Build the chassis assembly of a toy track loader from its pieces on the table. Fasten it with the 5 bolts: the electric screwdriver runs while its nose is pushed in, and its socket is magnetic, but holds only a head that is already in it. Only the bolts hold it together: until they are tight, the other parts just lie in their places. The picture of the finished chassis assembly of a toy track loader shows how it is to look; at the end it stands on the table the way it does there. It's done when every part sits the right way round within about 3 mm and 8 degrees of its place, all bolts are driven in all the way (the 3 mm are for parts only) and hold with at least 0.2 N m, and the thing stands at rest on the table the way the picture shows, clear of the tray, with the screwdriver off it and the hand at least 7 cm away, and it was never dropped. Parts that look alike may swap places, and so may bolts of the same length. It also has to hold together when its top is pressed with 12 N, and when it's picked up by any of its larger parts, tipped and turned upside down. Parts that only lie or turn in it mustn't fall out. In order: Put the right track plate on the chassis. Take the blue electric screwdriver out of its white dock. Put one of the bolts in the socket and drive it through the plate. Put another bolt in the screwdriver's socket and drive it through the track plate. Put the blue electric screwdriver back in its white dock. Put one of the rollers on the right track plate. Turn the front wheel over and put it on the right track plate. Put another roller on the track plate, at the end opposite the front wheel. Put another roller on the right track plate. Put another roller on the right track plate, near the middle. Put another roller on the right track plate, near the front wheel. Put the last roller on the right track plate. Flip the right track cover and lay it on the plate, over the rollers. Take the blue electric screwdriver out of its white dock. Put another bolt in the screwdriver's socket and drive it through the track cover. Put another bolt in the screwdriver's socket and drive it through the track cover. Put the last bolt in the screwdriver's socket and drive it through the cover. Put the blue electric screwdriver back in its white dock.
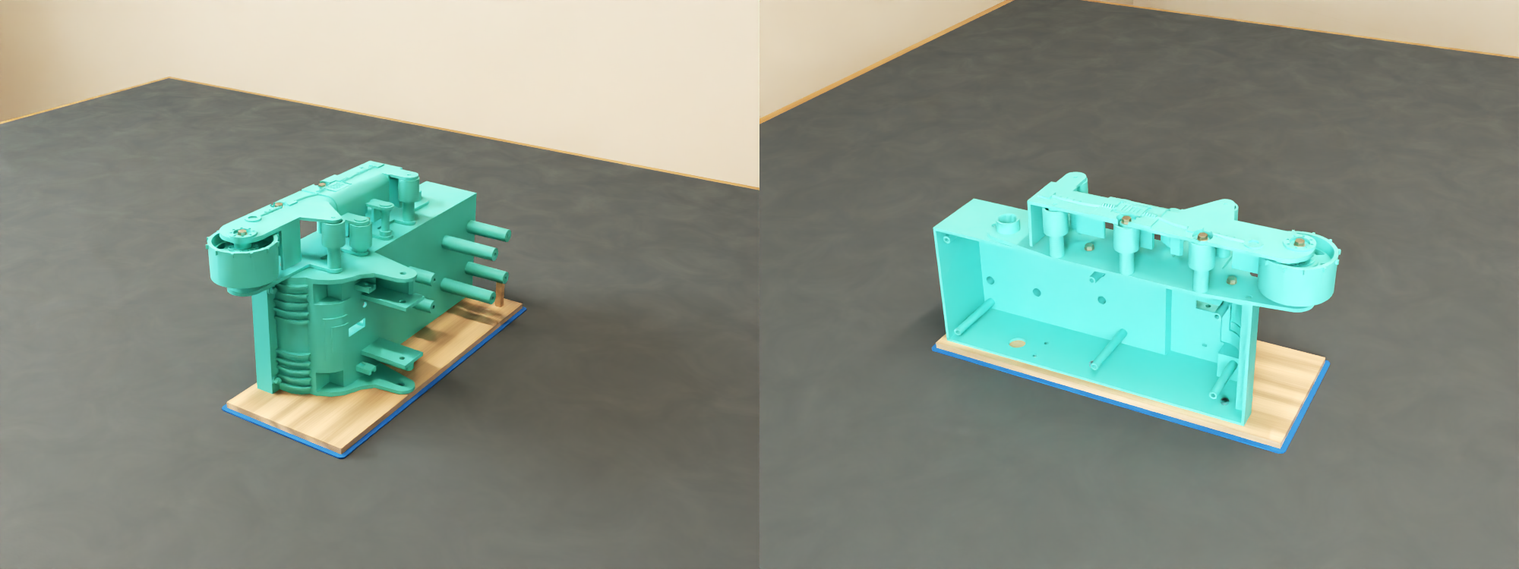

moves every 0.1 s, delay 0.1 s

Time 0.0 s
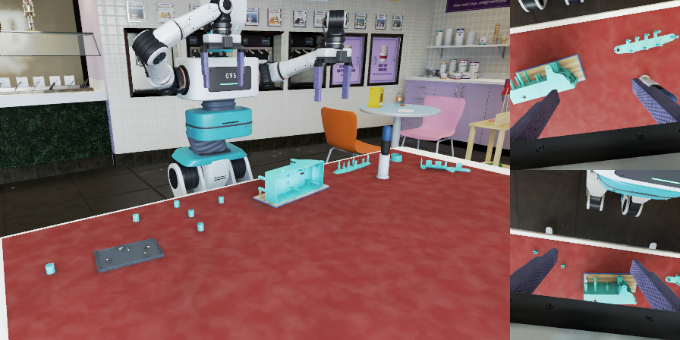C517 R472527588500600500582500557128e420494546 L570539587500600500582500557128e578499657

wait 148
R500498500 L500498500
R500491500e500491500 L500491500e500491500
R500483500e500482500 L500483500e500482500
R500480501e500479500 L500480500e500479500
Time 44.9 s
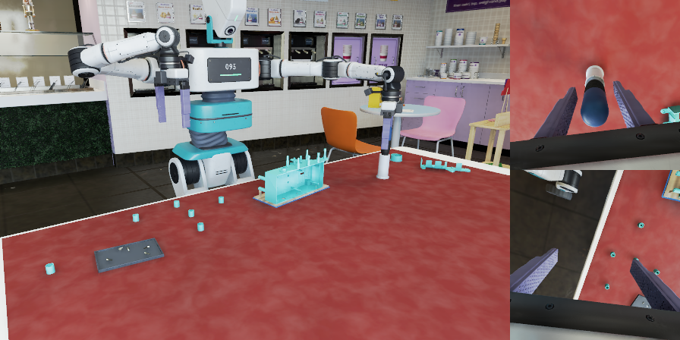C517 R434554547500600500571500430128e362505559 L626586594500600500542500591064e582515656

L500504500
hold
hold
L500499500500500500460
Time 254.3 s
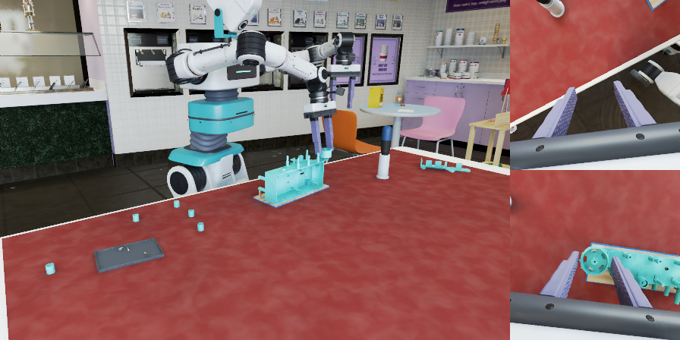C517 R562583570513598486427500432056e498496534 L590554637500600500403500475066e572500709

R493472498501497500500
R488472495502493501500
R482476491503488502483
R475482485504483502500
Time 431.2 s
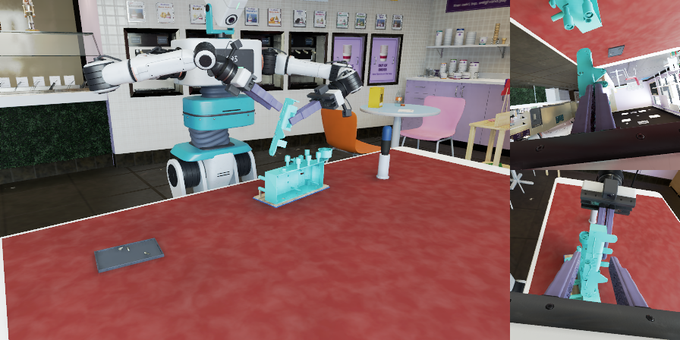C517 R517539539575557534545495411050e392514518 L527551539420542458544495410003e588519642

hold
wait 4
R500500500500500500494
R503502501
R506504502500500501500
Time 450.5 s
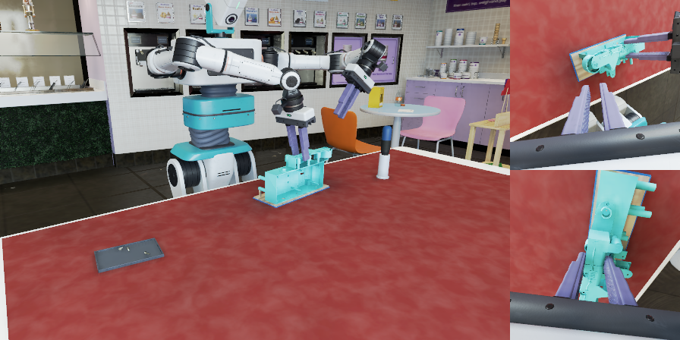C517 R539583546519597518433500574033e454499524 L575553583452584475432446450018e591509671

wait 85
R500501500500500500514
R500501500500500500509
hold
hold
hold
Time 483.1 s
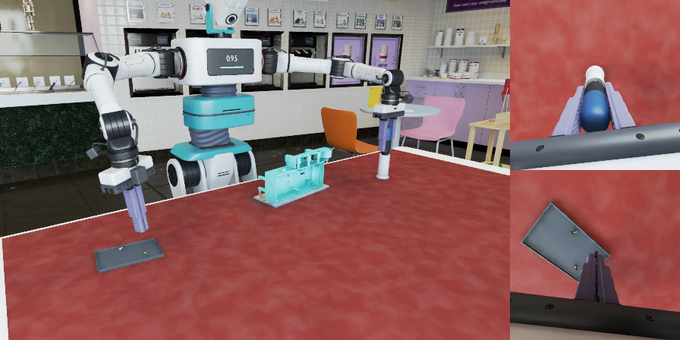C517 R430604460512599507539489591002e390510518 L625588595500600500418500443034e591514661

R517496526500470488500 L500478500
R517496526499470487500 L500472499
R517495526498471486500 L500468498
R518495525498471486500 L500465499
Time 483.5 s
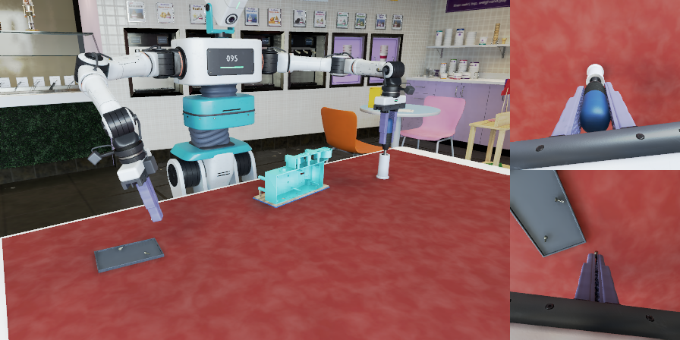C517 R438602472524596515492487599002e383510521 L625579595500600500418500443034e592511662

R519496525497471486500 L501462500
R518496526495472485500 L501459500
R517496527494472484500 L497458500
R517496526494473483500 L490460499
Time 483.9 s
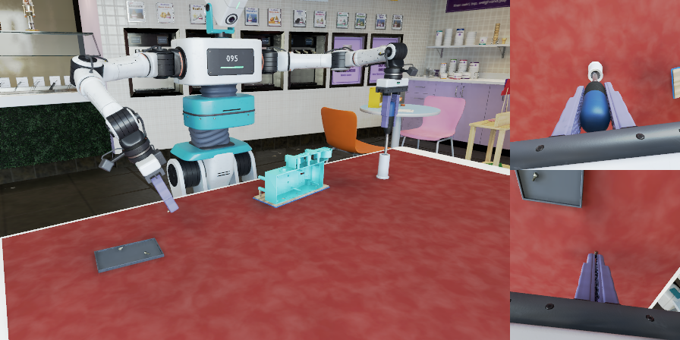C517 R446600483536591523448498585002e379512523 L626563595500600500418500443034e592506661

R517496526493474483500 L483466496
R517495526492474483500e493501505 L475474494
R516495526491474482500 L467481493
R516496526490475481500 L459489492
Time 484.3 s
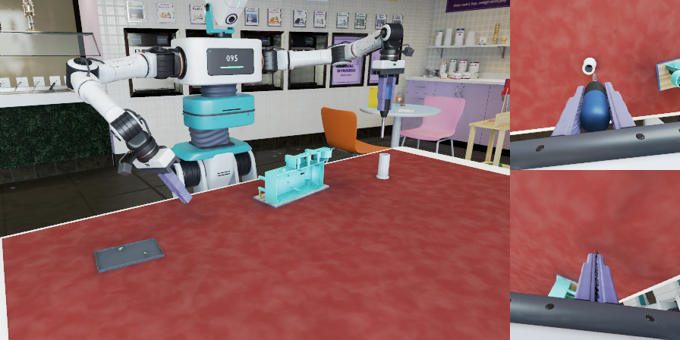C517 R453598495547583531421523557002e375513526 L618548593500600500418500443034e591501660

R516496526490476481500 L454496491
R516495525489477481500 L451499489
R515495525488478480500 L449500489
R515494526487478479500 L448500489
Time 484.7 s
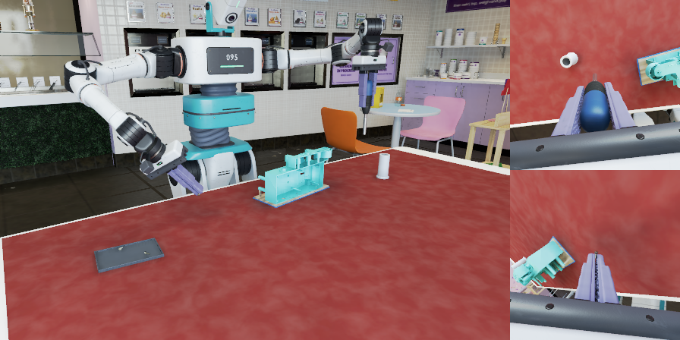C517 R460596507556573538418553519002e372516528 L599546589501600500418501443034e591500660

R515494526487479479500 L449500489
R515494526486480479500 L449499488e498495483
R516494525486481478500e498505502 L448498488
R515494525485482478500 L447498488
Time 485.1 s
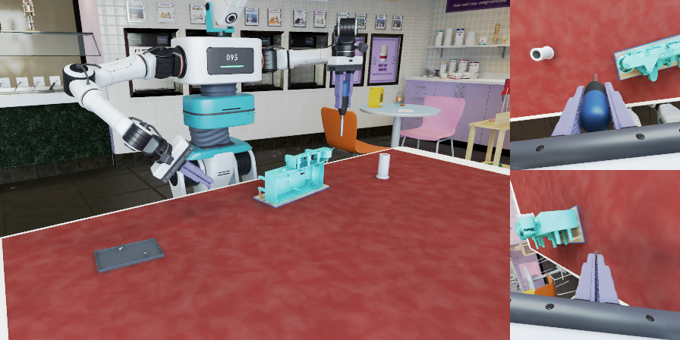C517 R467594518565562544439577482002e370518530 L576546584501600500418500443034e591499654

R516494524484483477500 L447499488
R515495525484484477500 L449500489e492486474
R516494525483485477500 L450500490
R516494525482486476500 L449499490
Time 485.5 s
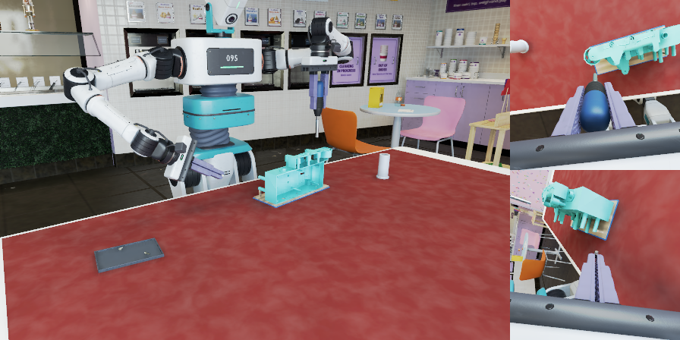C517 R474591530572549549476584451002e369521531 L553546578501600500418501443034e588495642

R516494524482486476500 L448500489
R515495525482488476500 L449500489
R515495525482489476500 L448499489e479490464
R515494525481490475500 L448499490
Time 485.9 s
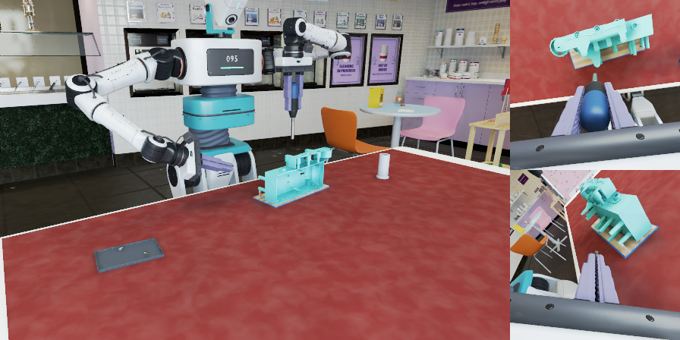C517 R481589541577536553517568429002e370527532 L530546573501600500418501443034e582492626

R514494522483492477500 L455500491
R508497513490496487500 L474500495
hold
hold
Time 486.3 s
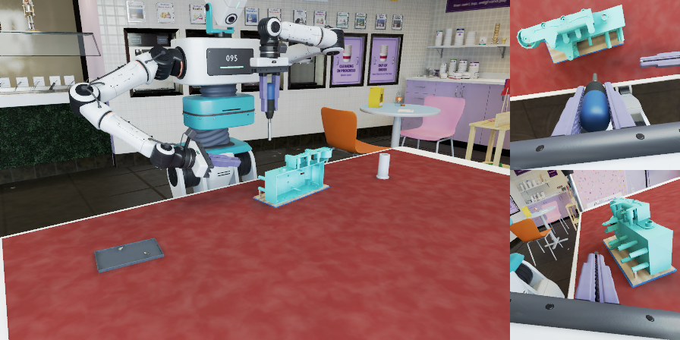C517 R486587550580524555543542420002e371532533 L512546569501600500418501443034e572489613

L501499500
R499500500499499499500 L499499499
R504498508493497492500e502503500 L484499496
R511496519485495483500 L467500492
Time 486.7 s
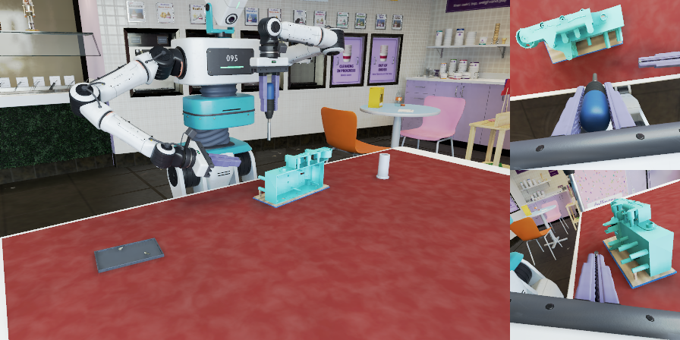C517 R486587550580524556544541420002e371532533 L512546569500600500418500443034e572489613

R514496523484496480500 L462503491
R515497521487497482500 L467506494
R514497517490497487500 L478507496
R512498513493498492500 L486508497
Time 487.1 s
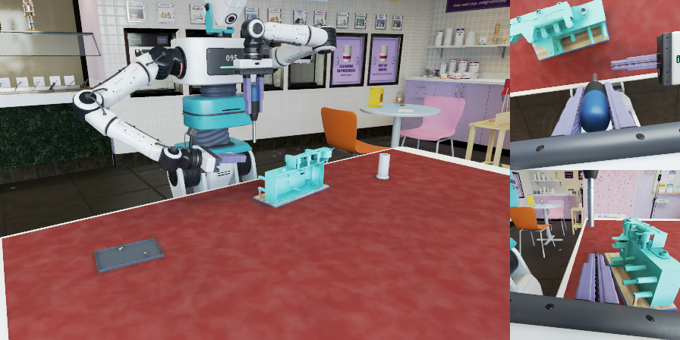C517 R492585559581514557556510418002e373538535 L497548566501600501418501443034e562487603

R509499508496499496500 L492507498
R505500505499500498500 L497505499
R503501503 L500502500
hold
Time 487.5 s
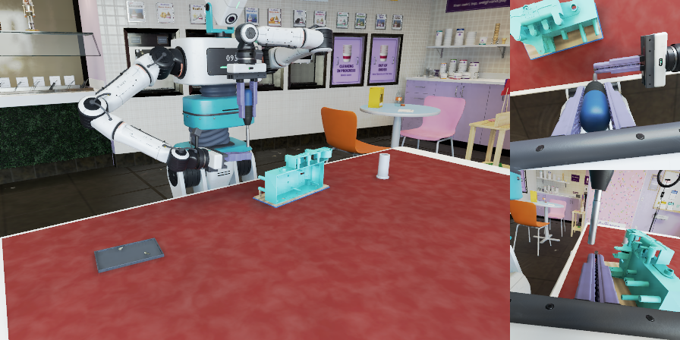C517 R496584563581511557558499418002e375542535 L493551565500600500418500443034e559489600

hold
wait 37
L500500500
L501501498
L503502496
